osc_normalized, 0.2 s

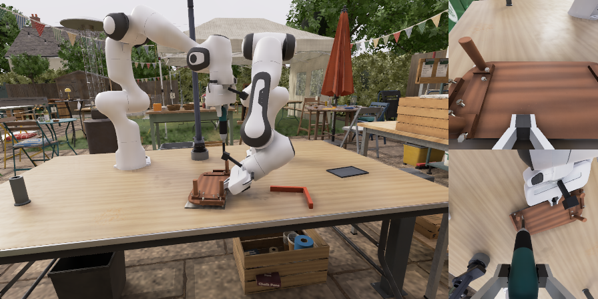R 363 89 289, 0 0 -100, 83 -56 0, 31. L 496 70 34, -20 -83 -52, -97 24 0, 0. Camera 1301 -38 380, -96 13 -25, 14 99 -3

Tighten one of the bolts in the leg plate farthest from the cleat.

[0.000, 0.000, 0.000, 0.000, 0.000, 0.000, 0.46, 0.000, 0.000, 0.000, 0.000, 0.000, 0.000, 1.00]
